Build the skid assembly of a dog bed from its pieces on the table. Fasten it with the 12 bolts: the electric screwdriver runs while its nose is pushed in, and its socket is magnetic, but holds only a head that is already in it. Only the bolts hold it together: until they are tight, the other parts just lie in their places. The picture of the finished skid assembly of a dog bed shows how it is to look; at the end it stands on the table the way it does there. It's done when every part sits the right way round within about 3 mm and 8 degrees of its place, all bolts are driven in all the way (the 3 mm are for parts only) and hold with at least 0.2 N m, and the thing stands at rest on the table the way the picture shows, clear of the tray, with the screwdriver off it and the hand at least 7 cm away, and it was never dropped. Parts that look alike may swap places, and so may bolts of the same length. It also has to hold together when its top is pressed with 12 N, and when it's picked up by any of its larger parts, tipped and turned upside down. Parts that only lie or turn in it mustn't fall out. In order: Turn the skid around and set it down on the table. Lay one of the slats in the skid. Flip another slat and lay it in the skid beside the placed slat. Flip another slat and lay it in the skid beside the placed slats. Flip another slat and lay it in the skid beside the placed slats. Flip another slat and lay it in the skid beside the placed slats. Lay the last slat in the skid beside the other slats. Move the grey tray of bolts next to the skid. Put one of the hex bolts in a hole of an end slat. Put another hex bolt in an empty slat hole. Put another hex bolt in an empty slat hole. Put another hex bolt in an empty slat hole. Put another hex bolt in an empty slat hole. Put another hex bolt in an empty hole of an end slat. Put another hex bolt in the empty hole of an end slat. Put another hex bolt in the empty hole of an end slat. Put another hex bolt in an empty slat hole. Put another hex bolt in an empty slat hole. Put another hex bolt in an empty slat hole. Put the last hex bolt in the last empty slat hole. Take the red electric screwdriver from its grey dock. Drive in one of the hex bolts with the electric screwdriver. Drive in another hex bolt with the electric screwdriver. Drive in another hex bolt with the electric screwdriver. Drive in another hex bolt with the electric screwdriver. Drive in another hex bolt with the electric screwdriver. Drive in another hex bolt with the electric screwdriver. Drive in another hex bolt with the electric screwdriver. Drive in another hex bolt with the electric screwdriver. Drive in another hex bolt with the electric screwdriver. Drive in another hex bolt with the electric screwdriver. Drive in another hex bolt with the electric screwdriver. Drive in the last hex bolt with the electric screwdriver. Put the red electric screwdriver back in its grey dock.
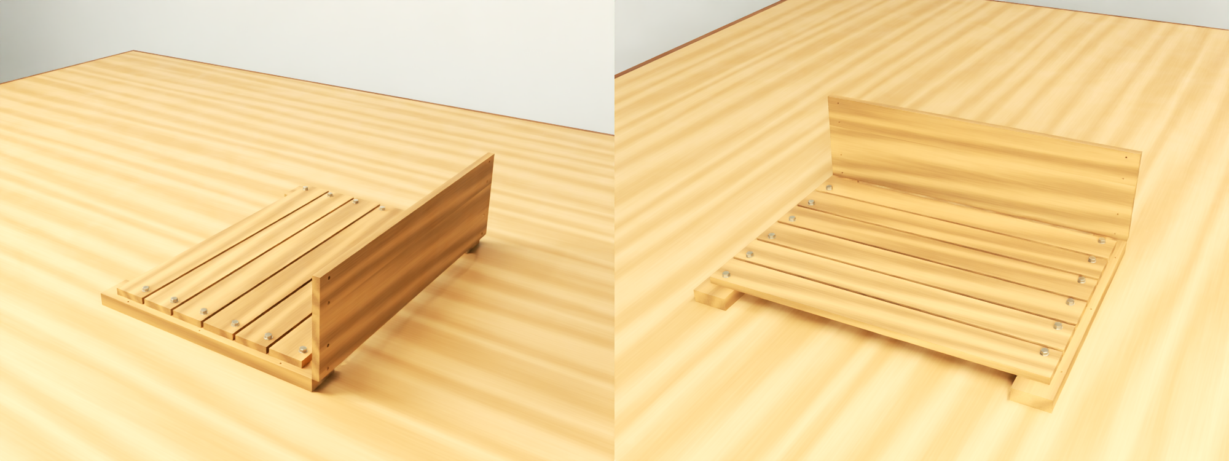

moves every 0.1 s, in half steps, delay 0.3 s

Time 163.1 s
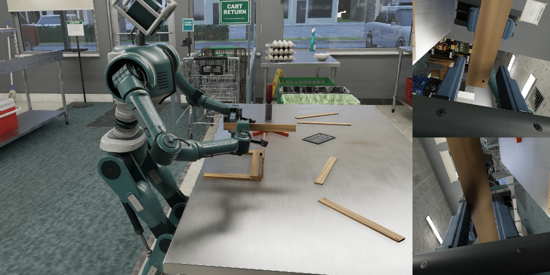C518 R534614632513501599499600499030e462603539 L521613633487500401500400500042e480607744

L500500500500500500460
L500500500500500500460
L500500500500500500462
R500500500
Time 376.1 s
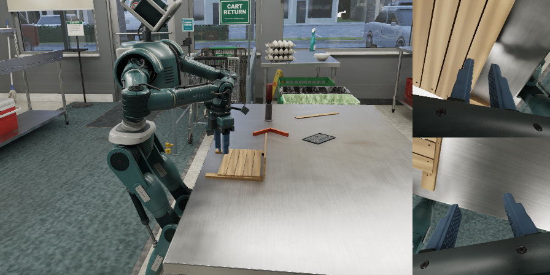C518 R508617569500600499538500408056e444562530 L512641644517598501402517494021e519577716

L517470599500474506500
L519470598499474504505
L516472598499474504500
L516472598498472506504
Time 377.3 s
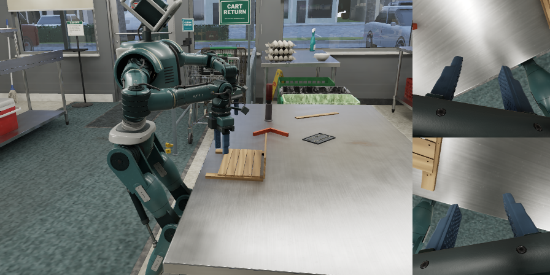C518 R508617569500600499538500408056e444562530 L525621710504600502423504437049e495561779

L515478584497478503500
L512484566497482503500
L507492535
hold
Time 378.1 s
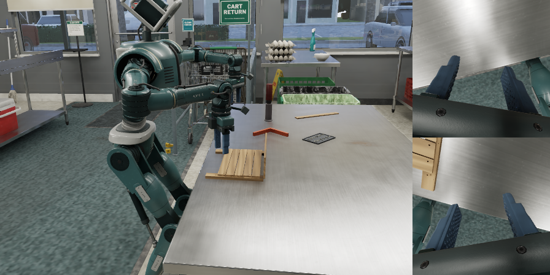C518 R508617569500600499538500408056e444562530 L529614735500600500439500420056e478556790

hold
B500501499
B500505496
B499511492
B498516488
B498521484
B498526480
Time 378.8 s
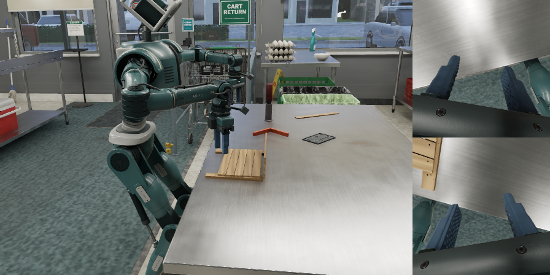C518 R507617569500600500537500407056e442562532 L530614735500600500439500421056e480556791

B497530478
B497532476
B497534474
B497535473
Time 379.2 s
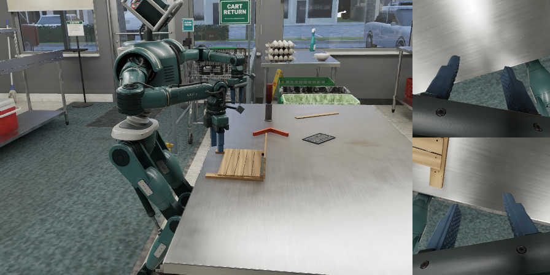C518 R503617575500600500532500405056e435562542 L534614740500600500435500424056e488556799

B497535473
B497534474
B497531476
B498528479
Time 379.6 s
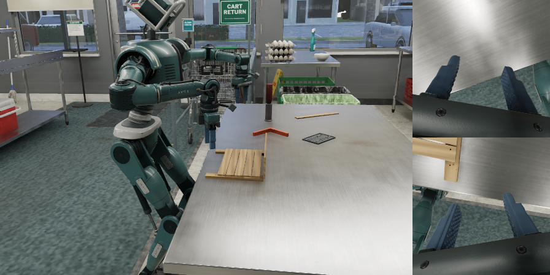C518 R496617585500600499525500403056e426562557 L541614746500600500429500430056e499556809

B498524482
B498520485
B498515488
B499509493
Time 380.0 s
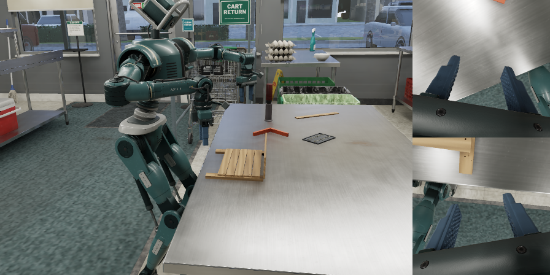C518 R491616594500600499518499402056e420562570 L547614751500600500424500435056e510556817

B500504497
B499504497
B497508494
B495514489
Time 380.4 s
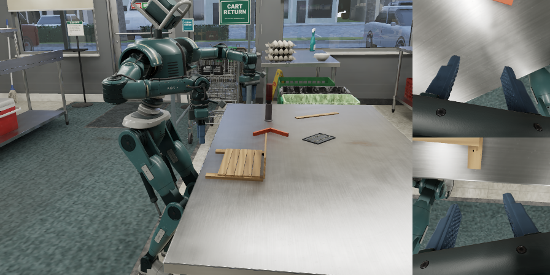C518 R489616598500600499515499401056e417562575 L550614754500600500422500438056e514556819

B493520484
B491525480
B490529478
B489533475
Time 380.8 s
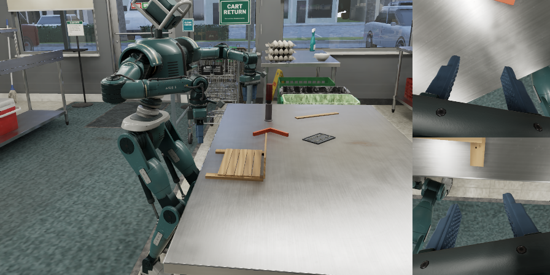C518 R487617601500600500512500401056e413562582 L551614755500600500420500440056e517556822

B489535473
B489535473
B489534473
B489533474
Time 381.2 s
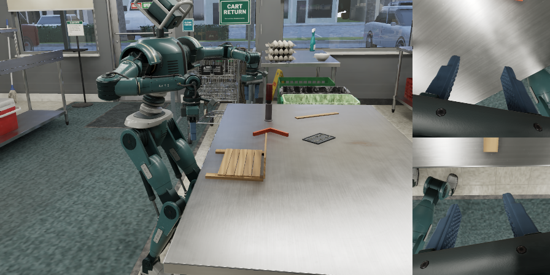C518 R479617611500600500505500400056e405562598 L555614761500600500416500445056e527556831

B490531476
B491528479
B492523482
B493518485
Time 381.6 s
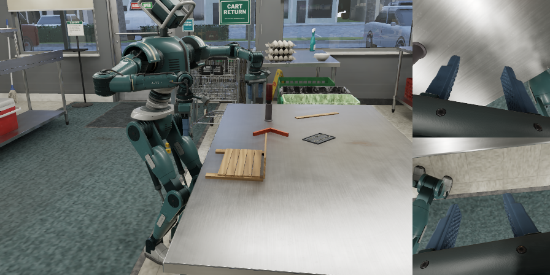C518 R472617624500600500497500400056e397562617 L560614766500600500412500453056e537556838

B495513489
B498507494
B499503498
B497505496
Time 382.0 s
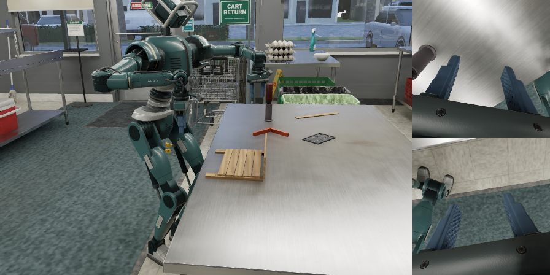C518 R468616632500600499491499400056e393562628 L563614770500600500410500457056e544556842

B492511490
B488518484
B485524480
B482529476
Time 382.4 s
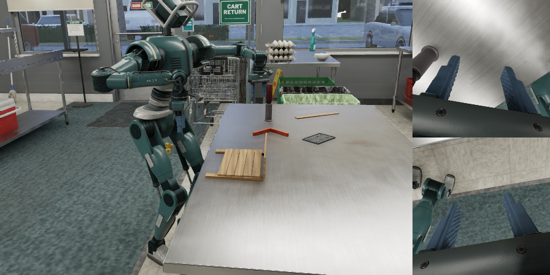C518 R467617634499600500490500401056e391562632 L564614770500600500409500459056e545556844

B480532473
B479534471
B479535470
B479534471
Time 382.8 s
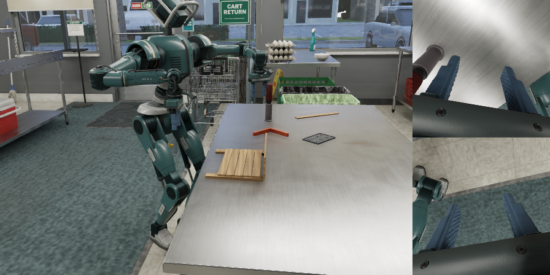C518 R460617646499600500483500401056e383562650 L566614775500600500406500465056e552556850

B480532473
B482528476
B485524479
B488519484
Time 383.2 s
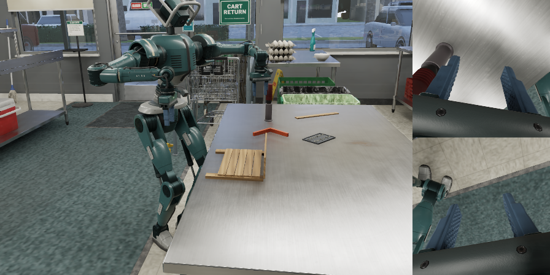C518 R451616663499600500474499403056e375562673 L568614782500600500404500473056e562556857

B492513489
B496506494
hold
hold
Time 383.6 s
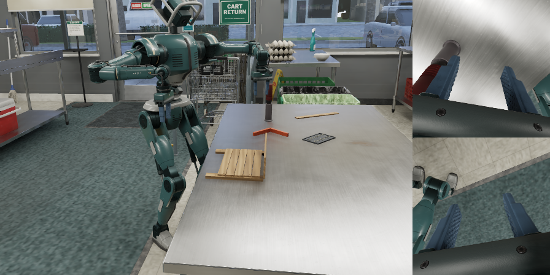C518 R446616674499600500469499405056e372562687 L570614786500600500402500479056e568556861

hold
hold
hold
hold
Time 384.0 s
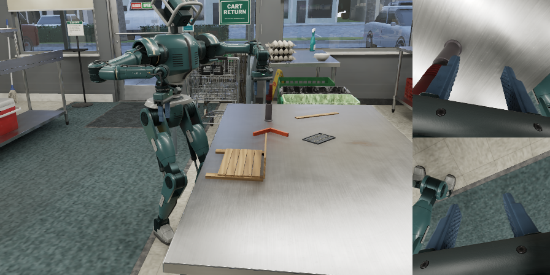C518 R446617675499600500468500405056e371562687 L570614786500600500402500480056e568556861

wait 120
L501500498
L519502490498490499500
L540506479497478500500
L553510469496472499500
L560510464496468499500
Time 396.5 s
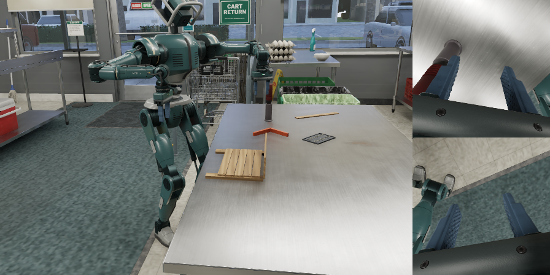C518 R446617675499600500468500405056e371562687 L571614786500600500402500479056e568557860

L564510463495464496500
L564510460495464496500
L564508460495466496500
L564508463495466496500
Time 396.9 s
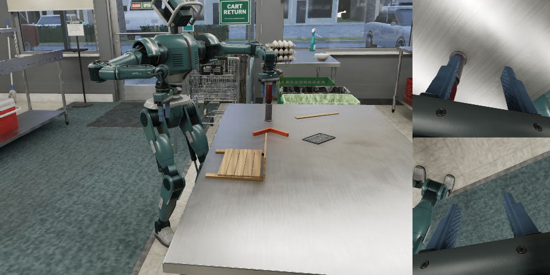C518 R446617675499600500468499405056e371562687 L583616779501600497410500457056e571559853

L561510468495466496500
L562512474495466496500e507502464
L558512484497464495500
L555510492497464495500
